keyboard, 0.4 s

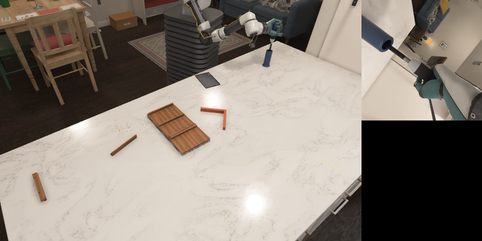R 607 602 1435, 96 9 -25, 25 8 97, 0, tips 35 61 104, 20 35 71, 5 34 70, -9 31 65, -24 37 54. Base. Camera 832, -1 67 74, 100 1 0

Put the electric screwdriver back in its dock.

> a2 f41 w1 ring 1 0 0
